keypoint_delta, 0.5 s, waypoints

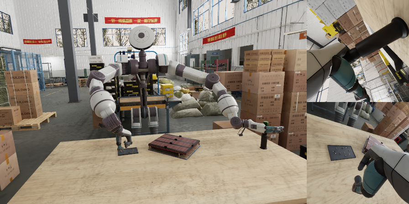R -204 532 1165, 0 100 1, 54 -1 84, 9, tips 24 37 134, 26 79 136, 9 54 92. L 865 476 1343, 99 0 13, -13 7 99, 119, tips 22 14 152, 30 -129 153, 6 -130 155. Base. Camera 630, -1 19 98, 100 3 0

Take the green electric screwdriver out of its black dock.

R500500500503500504498500496t500500500i500500500m500500500 L500500500515491382485508618t523420485i500582434m501580441 B500500500
